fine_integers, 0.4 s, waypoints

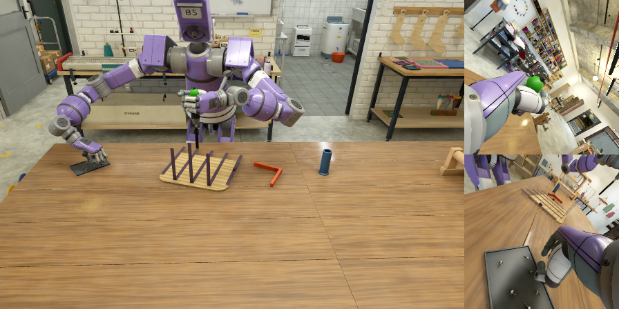R 404 -385 785, -1 9 -100, -10 99 9, 5, tips 17 32 106, 18 62 108, 7 43 75, -10 40 66. L 521 46 1168, 10 -100 2, -100 -10 -2, 0, tips 35 -64 103, 20 -37 68, 5 -37 68, -9 -34 62. Base. Camera 1486 408 1547, -85 -15 -50, -18 98 2
40421,-38491,78488,1559,-31325,-1374,511,1714,3242,10589,1788,6170,10775,667,4335,7453,-993,4025,6617,52122,4645,116836,12570,-11610,13036,0,3503,-6376,10289,1994,-3745,6768,535,-3675,6763,-938,-3424,6210,0,0,0

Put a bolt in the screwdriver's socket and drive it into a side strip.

39298,-38593,78056,944,-31365,-1375,513,1712,3227,10597,1782,6174,10778,664,4340,7468,-993,4036,6648,52103,4642,116878,12605,-11651,13014,0,3433,-6572,10166,2091,-4642,5766,488,-4434,6013,-933,-4266,5210,-11,22,0
